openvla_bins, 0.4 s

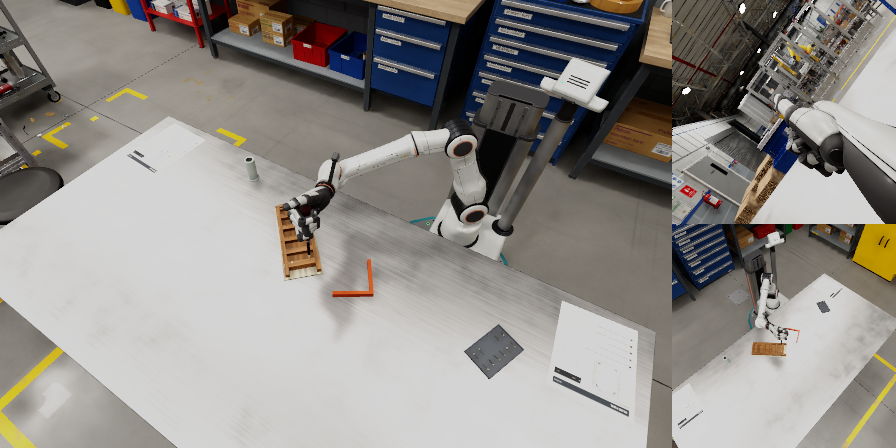R -50 28 1018, 33 69 -65, -94 21 -26, 0, tips 92 136 113, 31 57 93, 8 52 84, -17 52 75, -40 60 91. Base. Camera 1847, 0 -63 -78

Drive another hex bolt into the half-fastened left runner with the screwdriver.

128 131 132 126 128 128 0 128 128 128 128 128 128 128 128 128 128 128 128 128 128 128 128 128 128
